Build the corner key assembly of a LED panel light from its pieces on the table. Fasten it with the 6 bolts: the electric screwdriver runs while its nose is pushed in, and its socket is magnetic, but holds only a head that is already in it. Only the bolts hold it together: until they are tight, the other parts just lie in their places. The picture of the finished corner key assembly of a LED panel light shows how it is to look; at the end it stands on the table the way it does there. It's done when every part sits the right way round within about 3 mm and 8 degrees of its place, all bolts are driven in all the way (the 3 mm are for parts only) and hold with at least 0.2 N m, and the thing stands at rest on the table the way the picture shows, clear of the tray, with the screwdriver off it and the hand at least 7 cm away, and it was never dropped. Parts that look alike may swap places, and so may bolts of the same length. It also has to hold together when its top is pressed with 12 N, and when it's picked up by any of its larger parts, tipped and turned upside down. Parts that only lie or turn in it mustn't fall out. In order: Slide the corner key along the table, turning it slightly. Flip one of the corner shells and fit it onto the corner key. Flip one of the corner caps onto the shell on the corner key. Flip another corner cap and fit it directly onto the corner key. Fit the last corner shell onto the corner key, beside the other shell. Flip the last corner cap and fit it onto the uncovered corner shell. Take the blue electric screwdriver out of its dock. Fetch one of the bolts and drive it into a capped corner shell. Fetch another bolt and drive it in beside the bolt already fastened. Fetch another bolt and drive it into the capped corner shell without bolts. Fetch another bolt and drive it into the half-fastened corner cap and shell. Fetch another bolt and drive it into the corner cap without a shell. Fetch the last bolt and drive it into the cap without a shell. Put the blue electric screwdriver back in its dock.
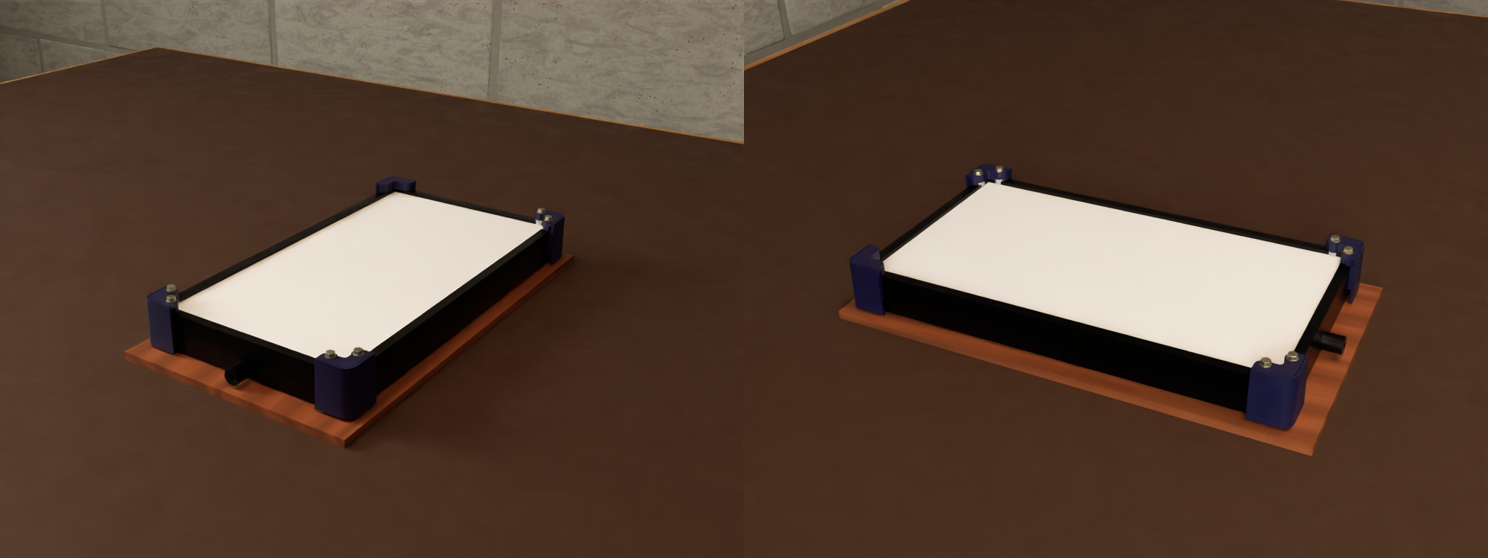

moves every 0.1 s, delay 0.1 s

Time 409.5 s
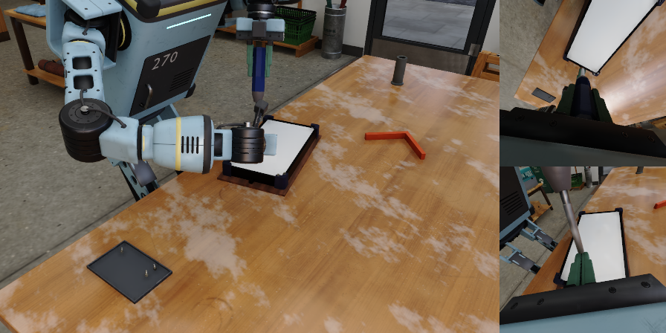C532 R503638489511547587599500488001e421601438 L505600502496594467599500487030e552559582

hold
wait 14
R500500500500500500515
hold
hold
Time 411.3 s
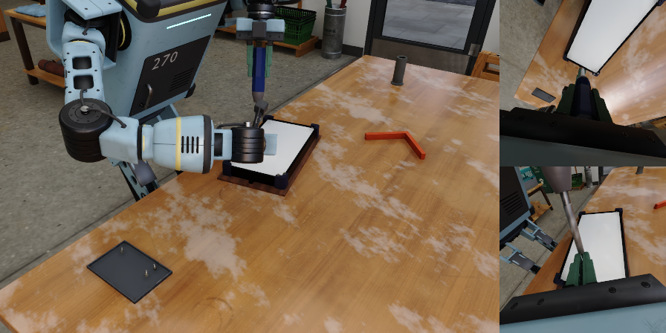C532 R503638489511547587599500488011e421601438 L505600502496594467599500487030e552559582

hold
hold
R499505497
R499510494 L499498500
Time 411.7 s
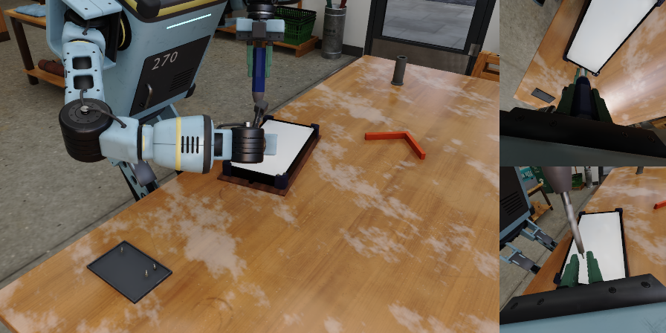C532 R503638489511547587599500488016e421601438 L505600502496594467599500487030e552559582

R500516496496500500500 L496496498501501500500
R501519500492500501500 L493493495503502499500
R501518504491500501500 L488494490506502498500
R501517506490500501500 L482496486509503498500
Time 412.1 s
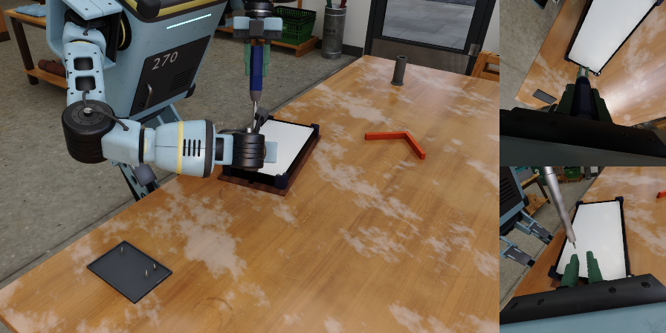C532 R503645488510554584599500488016e421602438 L503598501496596471599499485030e550557580

R501515505492500501500 L477502481511504498500
R500512504494500501500 L474508479512505498500
R500510503495500500500 L476514481512505498500
R500508502497500500500 L481516485509504498500
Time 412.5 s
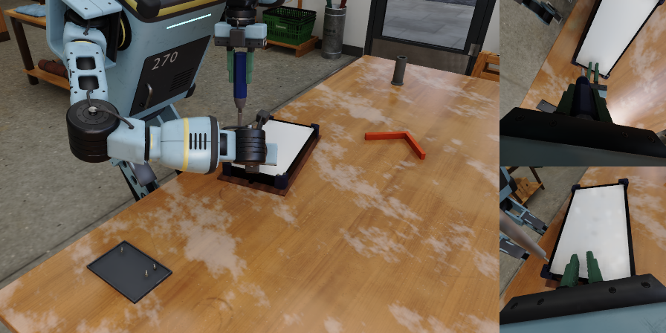C532 R503652490509563577599500488016e423602439 L491602492498600491598500478030e536556560

R501507501 L487515490506503499500
R501505501 L492512493504502499500
R500503500 L495509496e492501492
R499504500 L497507498501500500500
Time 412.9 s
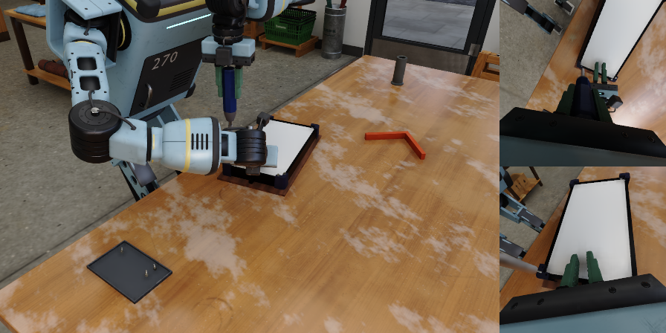C532 R504653491509564576599500488016e424603439 L487607488500600498597500475030e530558554

L499505499
L500504500
L500502500
L500501500
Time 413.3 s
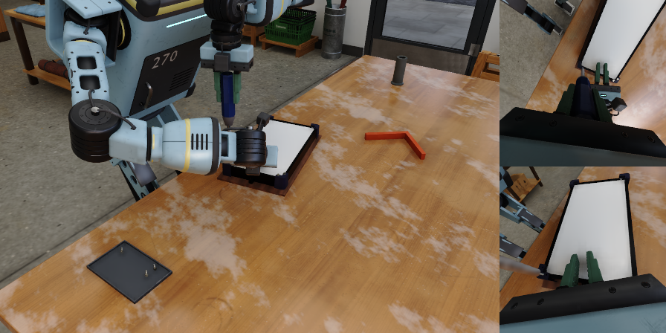C532 R504653491509564576599500488016e424602440 L486610488500600498597500475030e530559553

hold
hold
hold
hold
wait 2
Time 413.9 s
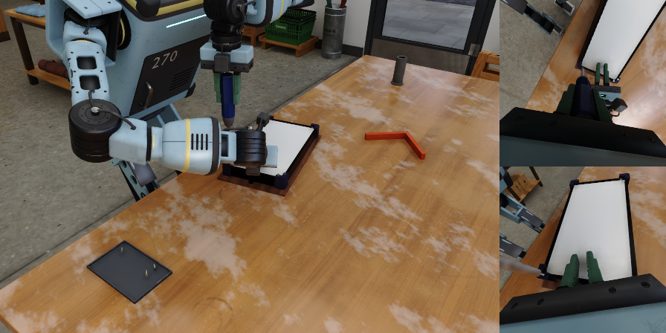C532 R504653491509564576599500488016e424602439 L486610488500600498597500475030e530559553

hold
hold
hold
hold
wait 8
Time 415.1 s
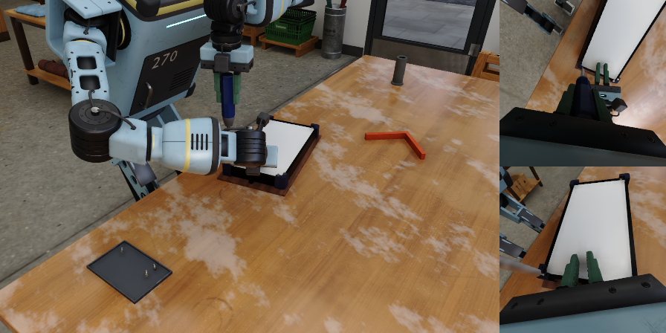C532 R504653491509564576599500488016e424602439 L486610488500600498597500475030e530559553

hold
hold
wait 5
L500500500
L500502501
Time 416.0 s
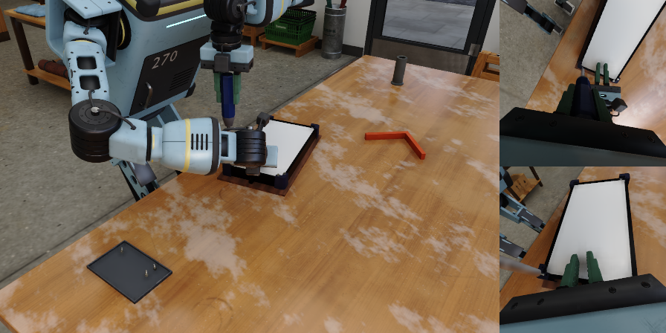C532 R504653491509564576599500488016e424602439 L486610488500600498597500475030e530559553

L500503501
L500502501501500500500
L500502500
hold
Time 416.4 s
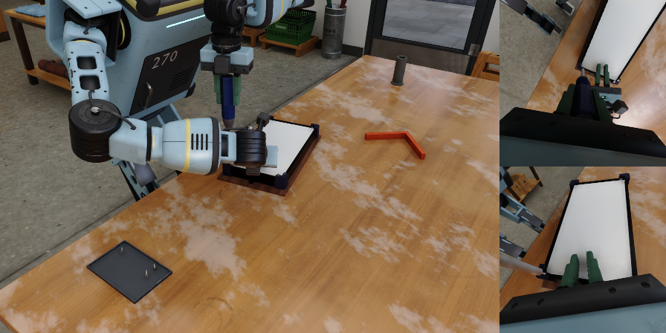C532 R504653491509564576599500488016e424602439 L486611488500600499597500475030e530560553

L501501500
L501502500
hold
L500502500
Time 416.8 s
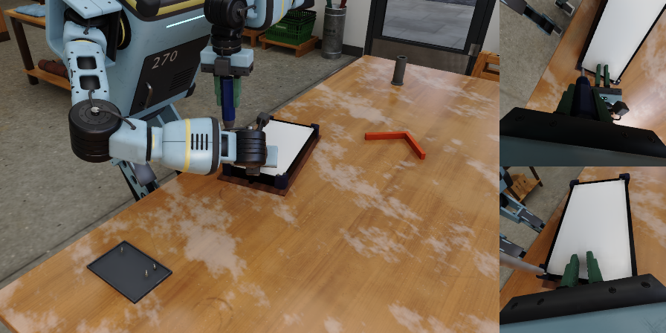C532 R504653491509564576599500488016e424602439 L486612488500600499597500475030e530560553

L500503500
L500504500
L500506499
R500500500500500500500 L500499499
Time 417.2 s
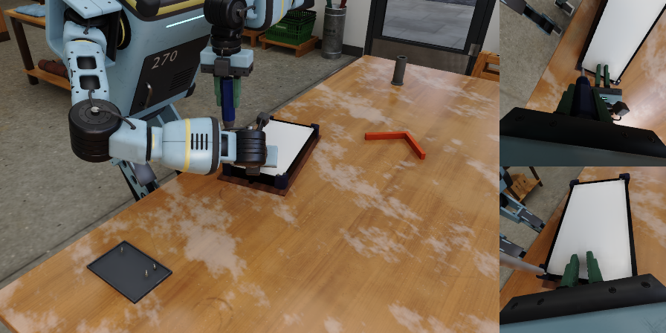C532 R504653491509564576599500488016e424602439 L486612489500600499597500475030e530561553

hold
L501500500
hold
hold
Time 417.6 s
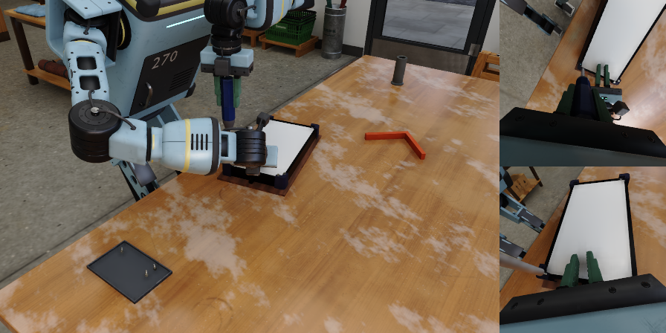C532 R504653491509564576599500488016e424602439 L486612488499600499597500475030e530561553

hold
hold
hold
hold
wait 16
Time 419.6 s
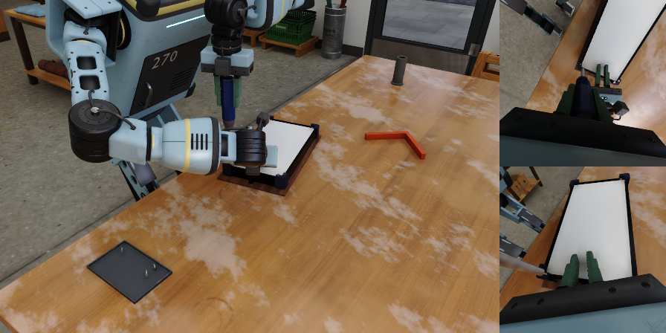C532 R504653491509564576599500488016e424602439 L486612488499600499597500475030e530561553

hold
hold
hold
hold
hold
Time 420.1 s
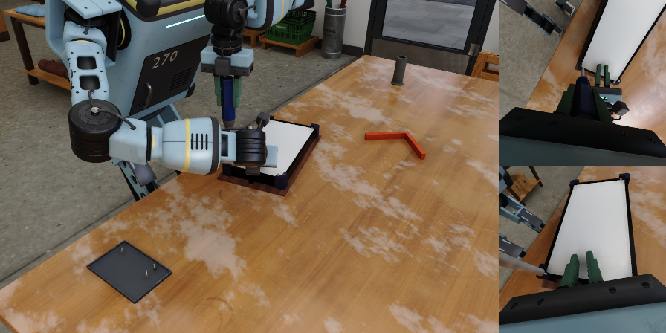C532 R504653491509564576599500488016e424602439 L486612488499600499597500475030e530561553

hold
hold
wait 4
R500501500
L500499500
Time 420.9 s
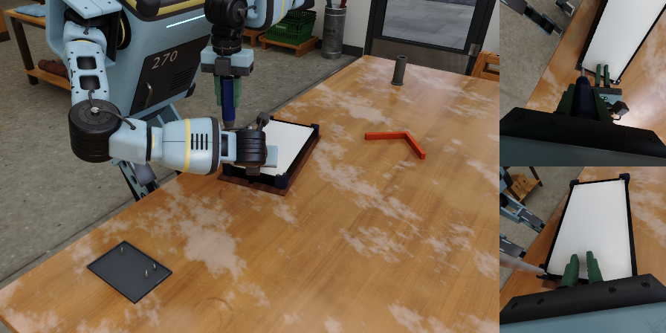C532 R504653491509564576599500488016e424602439 L486612488499600499597500475030e530561553

L500498500
L500497499
L499498498
L499500499
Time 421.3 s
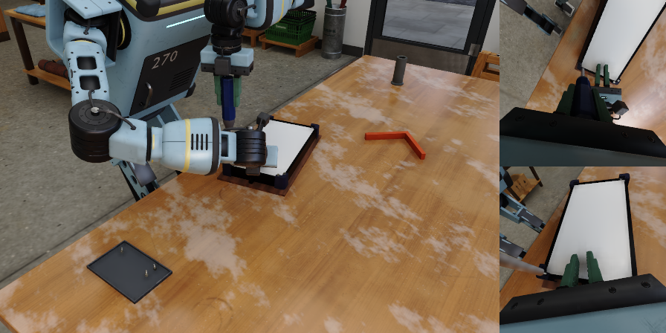C532 R504653491509564577599500488016e424602439 L486612488500600499597500475030e530560553

L500501500
L501502500
L500502500
L500502500
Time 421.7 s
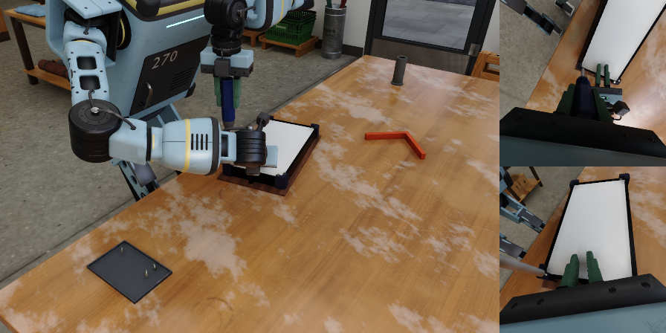C532 R504653491509564577599500488016e424603439 L486613488499600499597500475030e530561552

L500503500
L500503500
L500502500
L500501501
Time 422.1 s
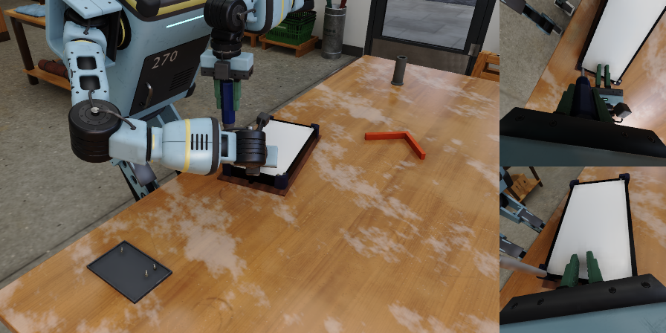C532 R504653491509564577599500488016e424603439 L486614488500600499597500475030e530562552

hold
L499501499
hold
L501501498
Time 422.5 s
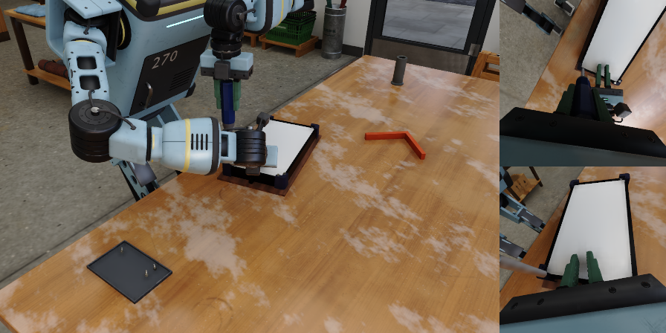C532 R504653491509564577599500488016e424603439 L486614488500600499597500475030e530562552

L502500499
L502500501
L501500501
L500500500
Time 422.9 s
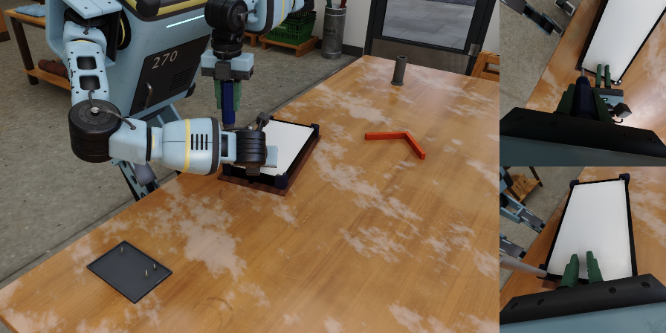C532 R504653491509564577599500488016e424603440 L486614488499600499597501475030e530562552

hold
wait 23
L500501500
L500503500
L501504500
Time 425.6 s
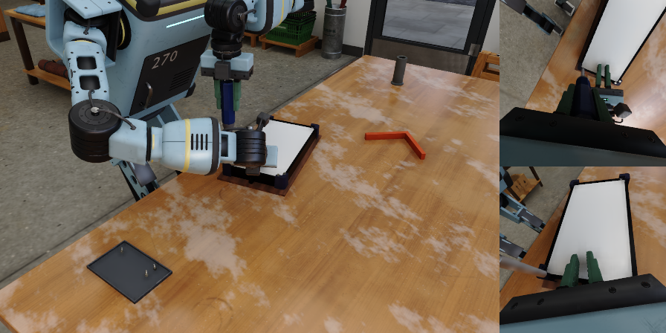C532 R504653491509564576599500488016e424603439 L486614488499600499597500475030e530562552

L501505500
hold
L500504500
hold
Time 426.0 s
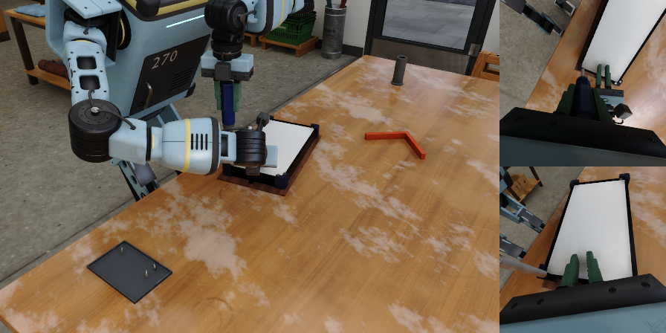C532 R504653491509564576599500488016e424603440 L486615488499600499597501475030e530563552

hold
hold
hold
hold
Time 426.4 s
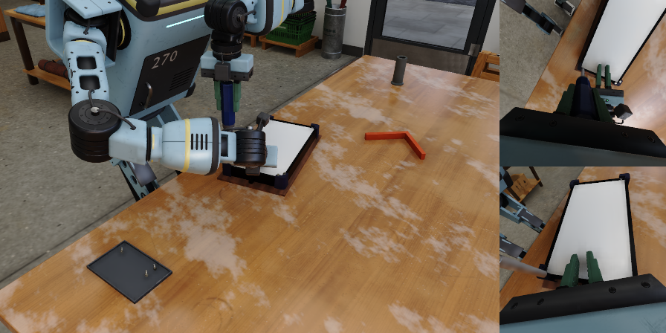C532 R504653491509564576599500488016e424603440 L486615488499600499597500475030e530563552

hold
L501504499
hold
hold
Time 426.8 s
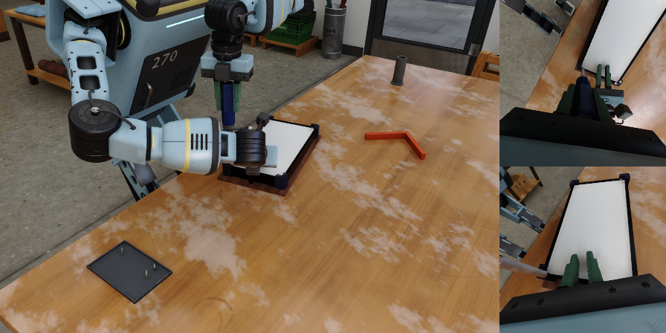C532 R504653491509564576599500488016e424603440 L486615488499600499597501475030e530563552

hold
hold
hold
L500504500
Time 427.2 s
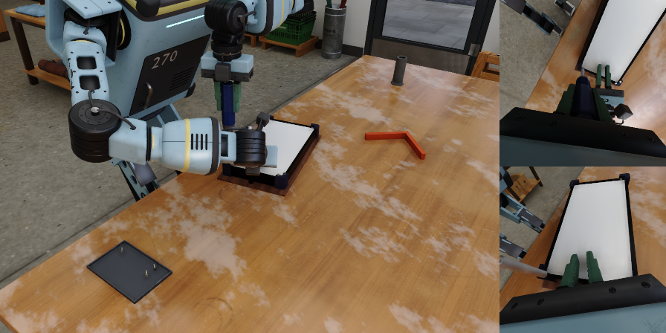C532 R504653491509564576599500488016e424603440 L486615488499600499597501475030e530563552

hold
hold
hold
hold
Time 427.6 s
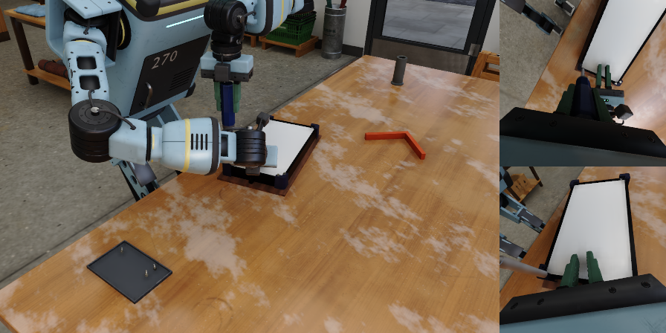C532 R504653491509564576599500488016e424603439 L486615488499600499597500475030e530563552

L501504500
hold
hold
hold
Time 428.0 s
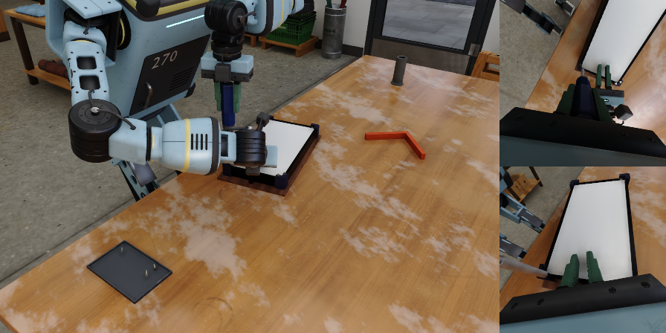C532 R504653491509564576599500488016e424603440 L486615488499600499597501475030e530563552

hold
hold
hold
hold
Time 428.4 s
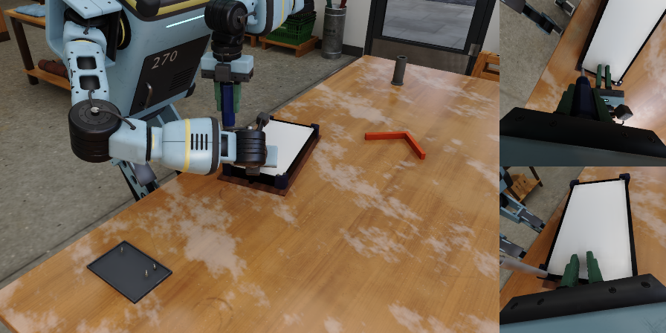C532 R504653491509564576599500488016e424603440 L486615488499600499597501475030e530563552

L500504500
hold
hold
hold
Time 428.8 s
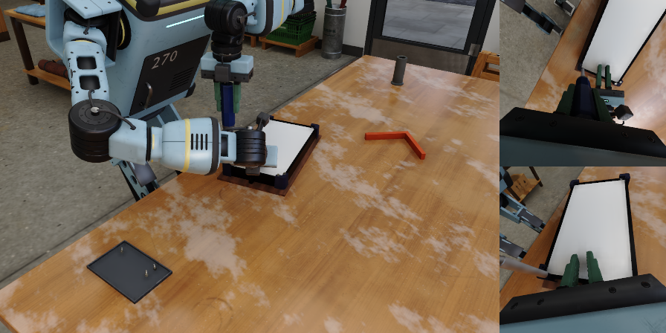C532 R504653491509564576599500488016e424603439 L486616488499600499597500475030e530563552

hold
hold
L500504500
hold
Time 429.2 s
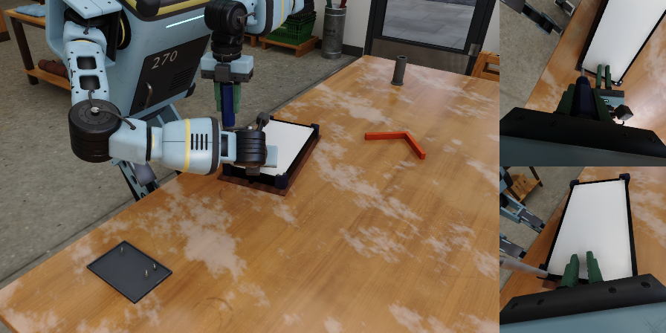C532 R504653491509564576599500488016e424603439 L486616488499600499597500475030e530563552

hold
L501504499
hold
hold
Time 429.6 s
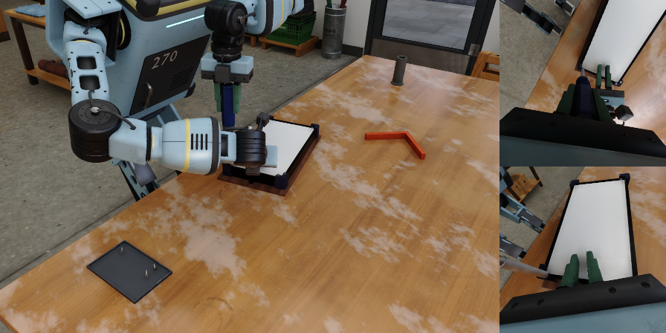C532 R504653491509564576599500488016e424603440 L486616488499600499597501475030e530563552

hold
hold
hold
hold
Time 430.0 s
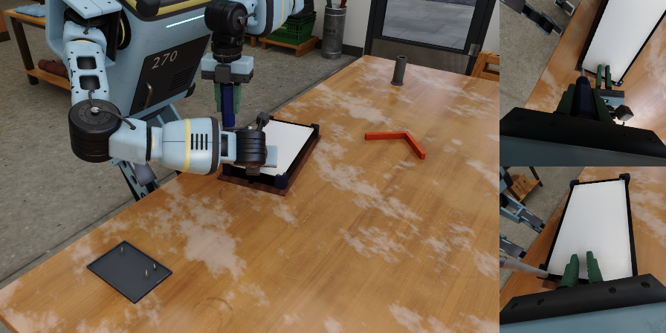C532 R504653491509564576599500488016e424603440 L486616488499600499597501475030e530563552

L500504500
hold
hold
L501504500
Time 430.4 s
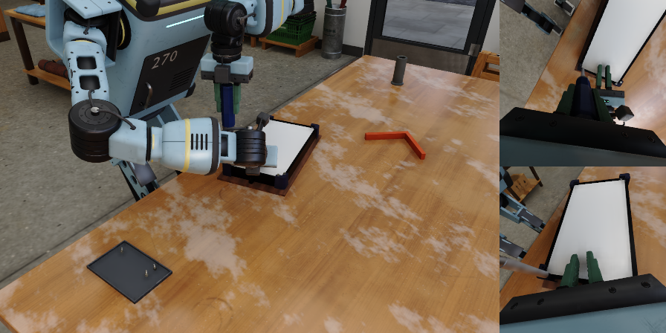C532 R504653491509564576599500488016e424603439 L486616488499600499597500475030e530563552

hold
hold
hold
hold
